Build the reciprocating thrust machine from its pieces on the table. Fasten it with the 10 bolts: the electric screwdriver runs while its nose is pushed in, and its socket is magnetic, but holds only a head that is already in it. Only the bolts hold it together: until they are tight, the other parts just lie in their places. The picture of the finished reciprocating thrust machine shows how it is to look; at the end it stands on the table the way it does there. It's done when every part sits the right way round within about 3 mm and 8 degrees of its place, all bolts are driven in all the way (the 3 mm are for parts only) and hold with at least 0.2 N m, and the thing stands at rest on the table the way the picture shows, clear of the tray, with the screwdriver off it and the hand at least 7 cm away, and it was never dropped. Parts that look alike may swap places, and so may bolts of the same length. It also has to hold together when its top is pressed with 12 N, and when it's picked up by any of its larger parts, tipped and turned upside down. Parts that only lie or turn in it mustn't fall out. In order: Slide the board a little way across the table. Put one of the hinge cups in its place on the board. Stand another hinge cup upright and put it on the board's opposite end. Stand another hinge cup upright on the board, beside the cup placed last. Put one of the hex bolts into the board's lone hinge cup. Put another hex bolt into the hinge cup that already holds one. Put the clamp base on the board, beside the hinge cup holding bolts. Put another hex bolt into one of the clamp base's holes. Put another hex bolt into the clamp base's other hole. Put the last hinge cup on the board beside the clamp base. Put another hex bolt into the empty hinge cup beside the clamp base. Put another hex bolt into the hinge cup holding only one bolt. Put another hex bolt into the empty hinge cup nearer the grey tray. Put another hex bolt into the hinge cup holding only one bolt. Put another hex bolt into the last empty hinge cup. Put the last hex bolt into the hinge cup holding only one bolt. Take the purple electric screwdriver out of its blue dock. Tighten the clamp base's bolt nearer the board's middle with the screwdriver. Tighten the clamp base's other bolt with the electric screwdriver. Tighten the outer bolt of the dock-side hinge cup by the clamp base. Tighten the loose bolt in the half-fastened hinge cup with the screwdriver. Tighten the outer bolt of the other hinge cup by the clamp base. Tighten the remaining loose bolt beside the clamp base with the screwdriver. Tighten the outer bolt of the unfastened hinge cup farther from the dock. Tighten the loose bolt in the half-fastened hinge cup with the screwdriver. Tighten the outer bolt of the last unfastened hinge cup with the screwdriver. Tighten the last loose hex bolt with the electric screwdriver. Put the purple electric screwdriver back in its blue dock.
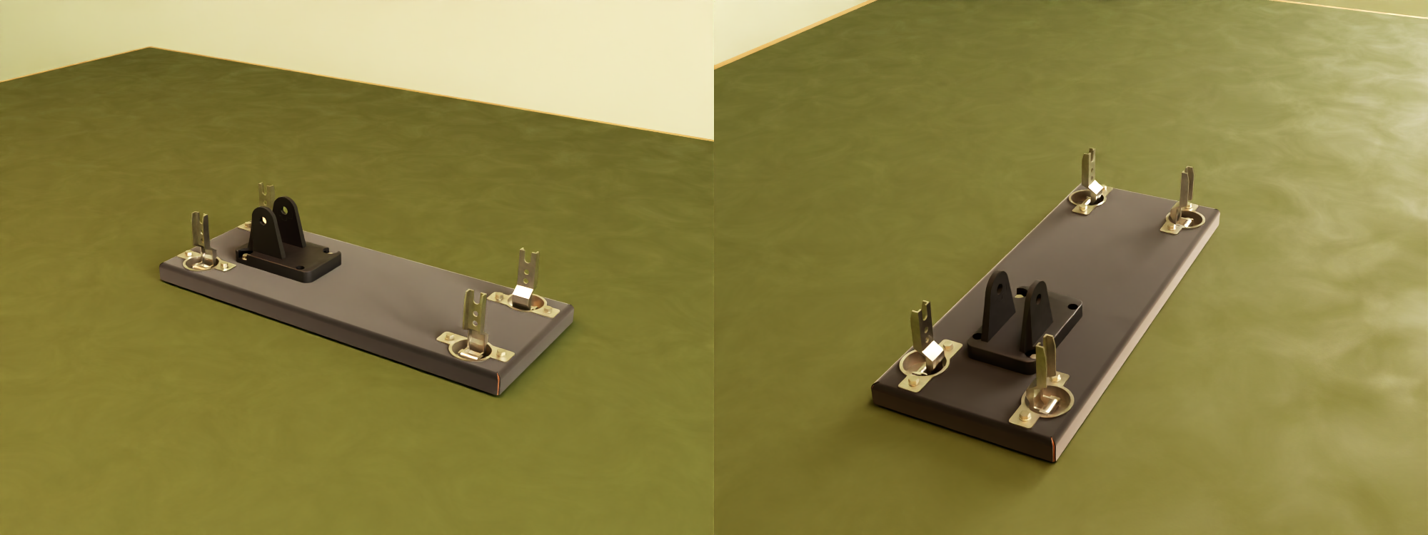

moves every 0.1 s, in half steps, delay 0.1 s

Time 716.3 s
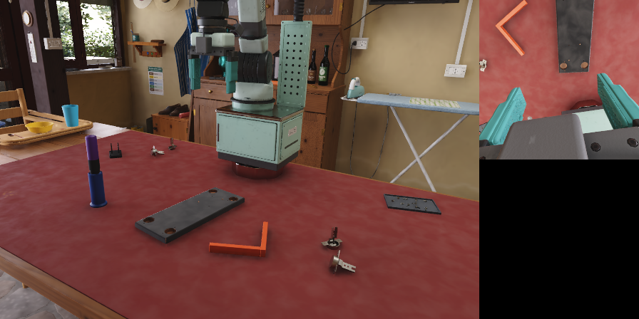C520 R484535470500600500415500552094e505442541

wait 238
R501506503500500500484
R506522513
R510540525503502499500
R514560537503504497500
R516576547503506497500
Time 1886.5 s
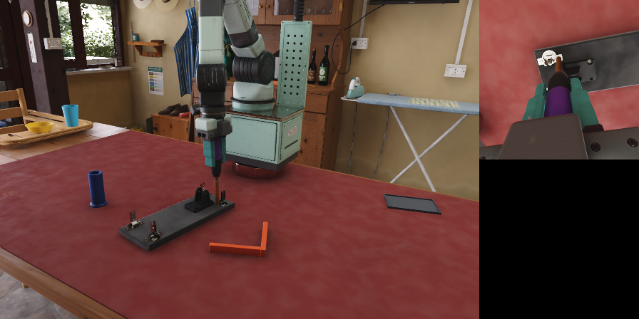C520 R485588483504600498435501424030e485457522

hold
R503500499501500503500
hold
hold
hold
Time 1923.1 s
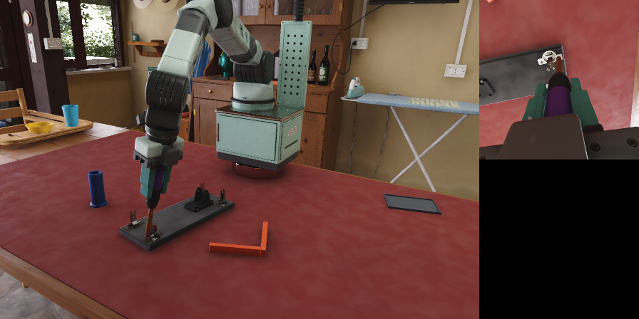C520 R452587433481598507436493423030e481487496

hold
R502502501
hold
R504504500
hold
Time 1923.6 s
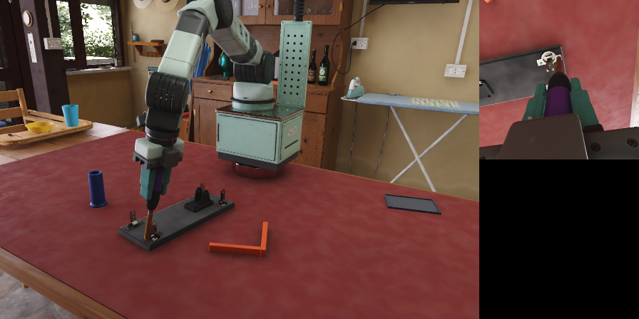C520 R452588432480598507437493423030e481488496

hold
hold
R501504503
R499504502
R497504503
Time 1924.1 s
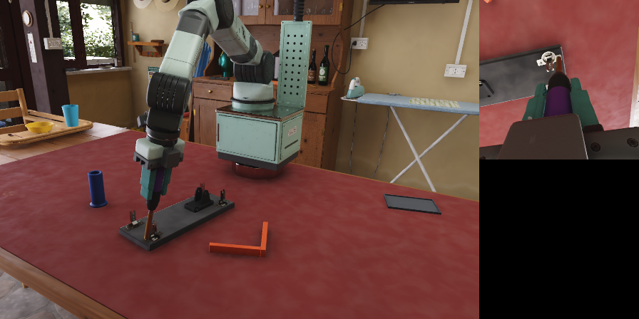C520 R452588432480598507437492423030e481488496

R494504504500500496500
R491504507500500496500
R491504507498500493500
R489504506498500493500
R490502505498500493500
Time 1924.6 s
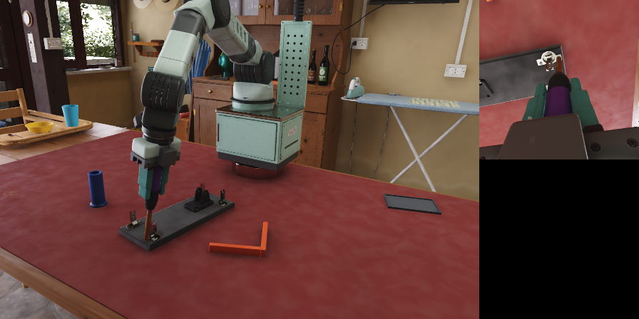C520 R451588433484599506437494423030e478487497

R490500505498500493500
R490500505498500493500
R490500505498500493500
R490500505498500493500
R490500505498500493500
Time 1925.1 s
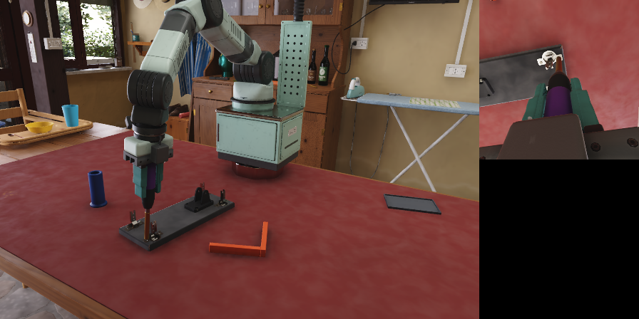C520 R449588434492600503436497423030e472488500

R490500503498500493500
R490500503497502492500
R490500503497500492500
R493500502498500493500
R497500501
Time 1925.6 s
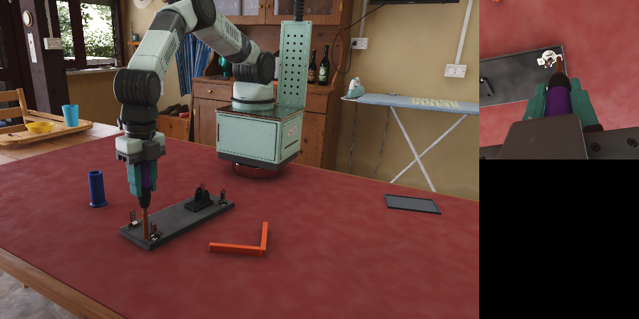C520 R446588435499600501436500423030e468488502

hold
hold
hold
hold
hold
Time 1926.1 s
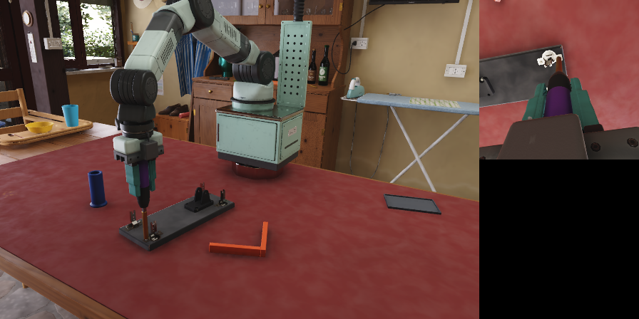C520 R446588435500600500436501423030e467489503

hold
hold
hold
hold
hold
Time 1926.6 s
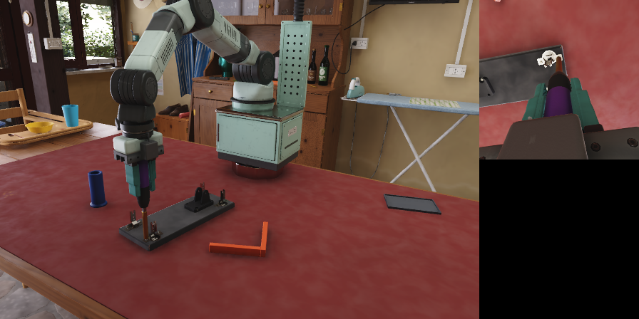C520 R446588435500600500436501423030e467489503

hold
hold
hold
hold
hold
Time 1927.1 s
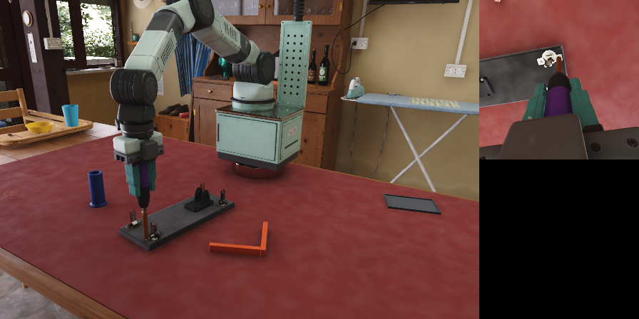C520 R446588435500600500436501423030e467489503

hold
hold
hold
hold
hold
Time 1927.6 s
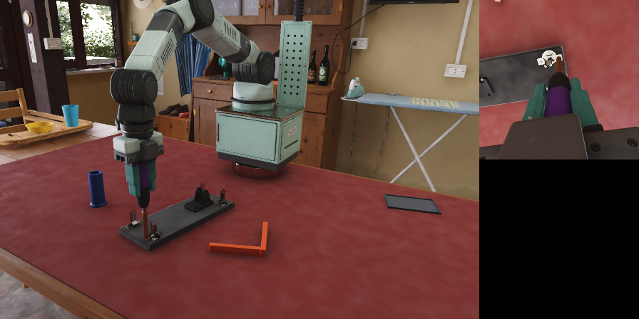C520 R446588435500600500436501423030e467489503

hold
hold
hold
hold
hold
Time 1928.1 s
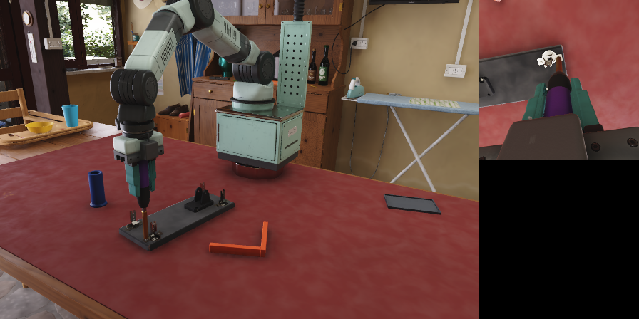C520 R446588435500600500436501423030e467489503

hold
hold
R500504500
R500506500
hold
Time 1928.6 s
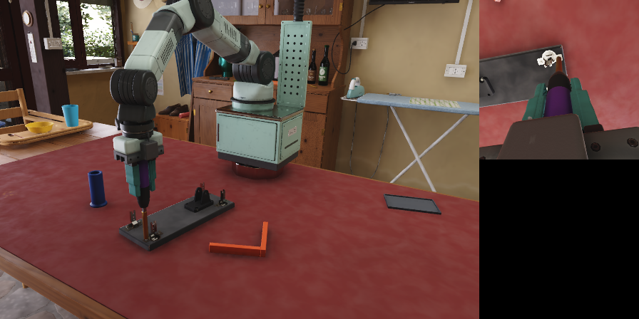C520 R446588435500600500436501423030e467489503

R500506500
hold
R500508500
hold
hold
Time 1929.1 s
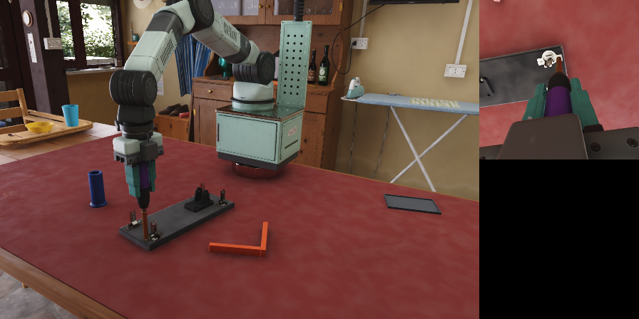C520 R446588435501600501436501423030e467489502

hold
hold
R499508502
hold
hold
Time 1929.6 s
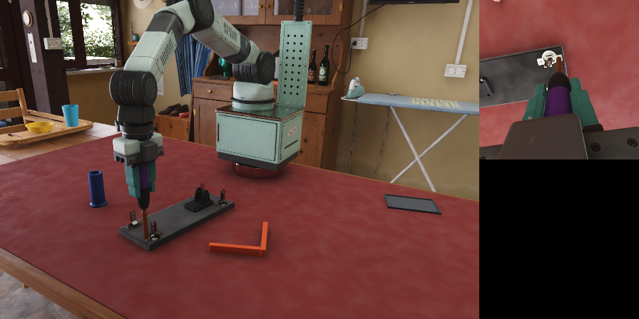C520 R446588435501600501436501423030e467489502

hold
hold
hold
R500508500
hold
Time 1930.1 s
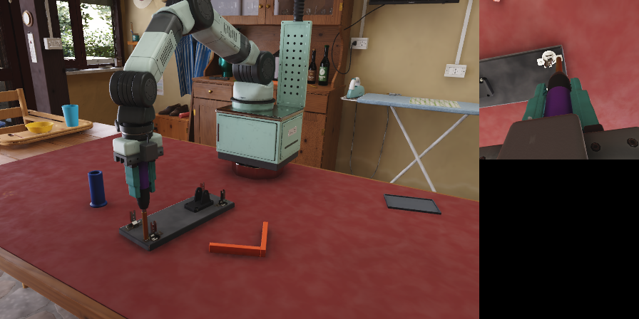C520 R446589435501600500436501423030e467490502

hold
hold
hold
hold
hold
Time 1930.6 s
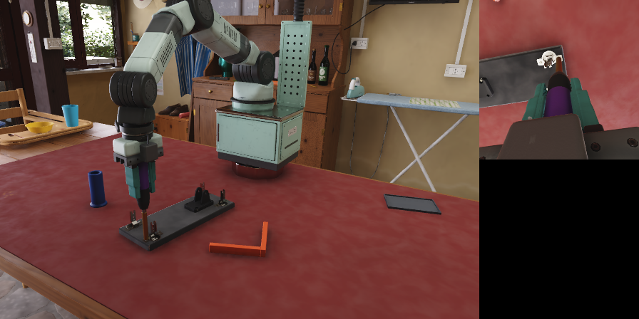C520 R446589435501600501436501423030e467490502

R500508500
hold
hold
hold
hold
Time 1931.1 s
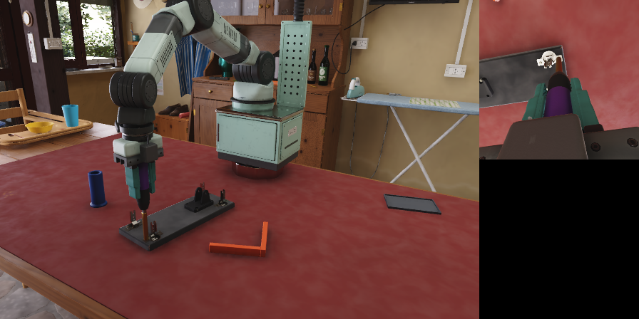C520 R446589435501600501436501423030e467490502

hold
hold
R499508502
hold
hold
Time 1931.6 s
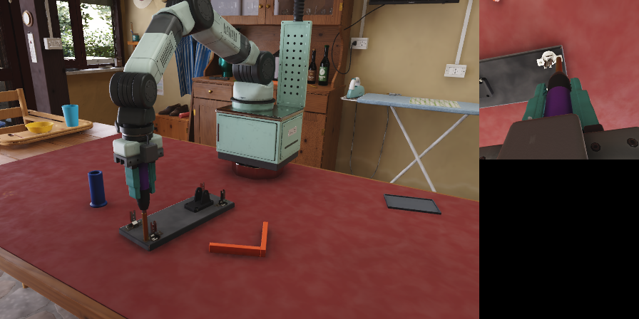C520 R446589435501600501436501423030e467490502

hold
hold
hold
R500508500
hold
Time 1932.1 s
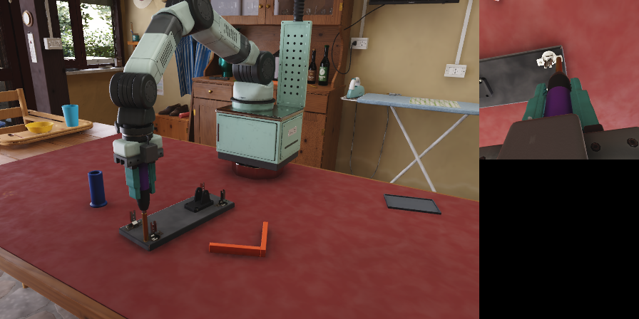C520 R446589435501600500436501423030e467490502

hold
hold
hold
hold
hold
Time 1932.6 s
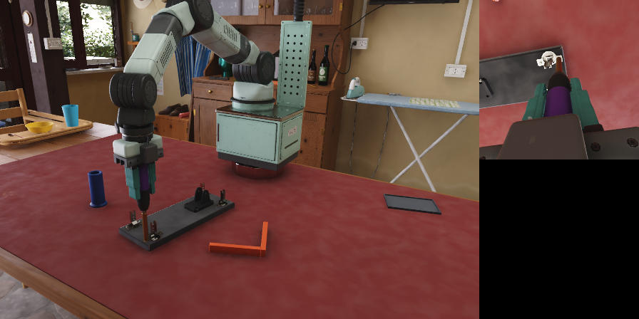C520 R446590435501600501436501423030e467490502

hold
Re508498497
hold
hold
hold
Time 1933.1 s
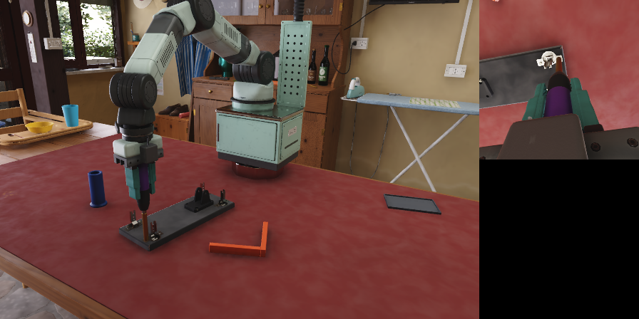C520 R446590435501600501436501423030e468490502

hold
hold
hold
R505504498502500505500
R514500490508500512500
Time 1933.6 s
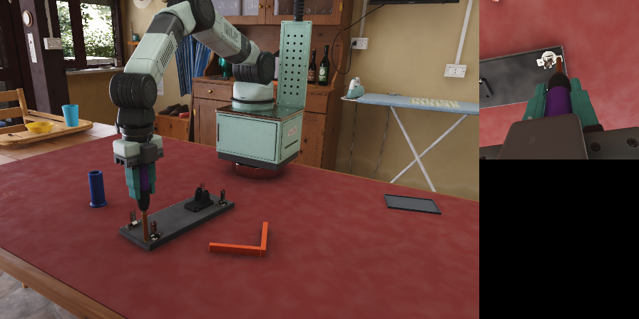C520 R446590435501600501436501423030e468490502

R521502484514500520500
R526506482519500524500
R526508482519500524500
R524510483519500524500
R521508484516500521500
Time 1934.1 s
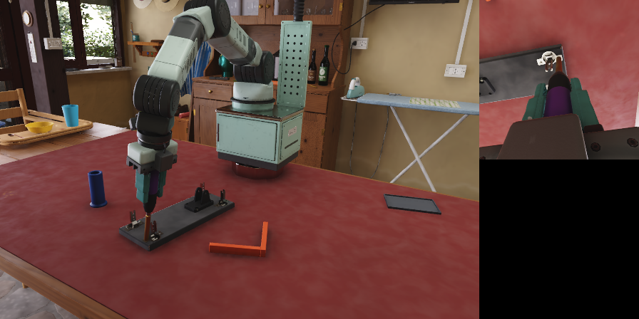C520 R451589431483598514436499423030e481494493

R517508489513500516500
R509504493507500509500
R505498498
R499488502499500497500
R497478503495500492500
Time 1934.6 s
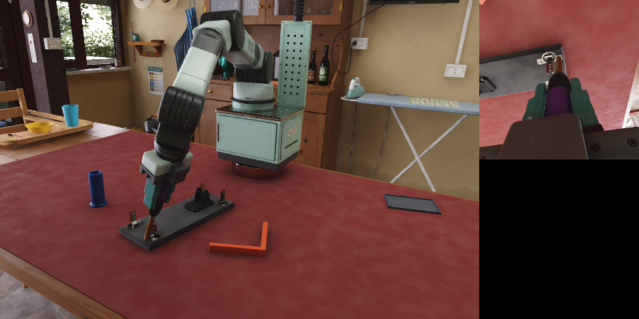C520 R455590428471593522436498423030e488500487

R495476502
R497486501499500497500
hold
hold
hold
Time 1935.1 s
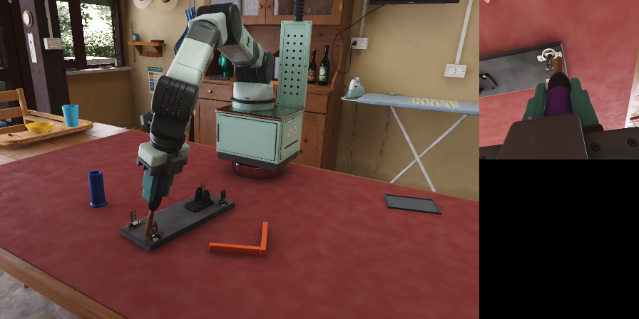C520 R454587429475595520436499423030e487497489

hold
hold
hold
hold
hold
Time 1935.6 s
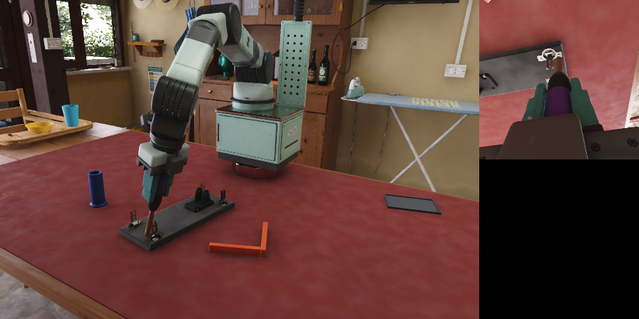C520 R454587429475595520436499423030e487497489

hold
hold
hold
hold
R497496501499500497500
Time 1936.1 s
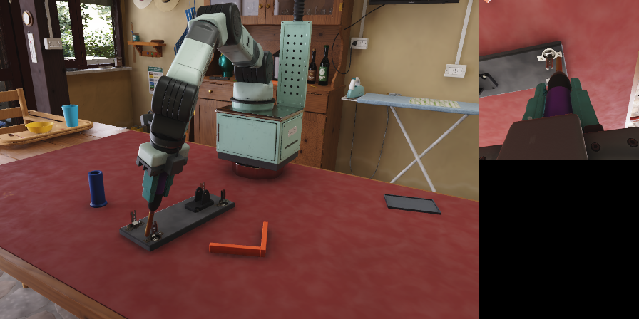C520 R454587429475595520436499423030e487497489

R493484506495500492500
R485472511489500485500
R479458516483500478500
R478450519480500475500
R481448523478500472500
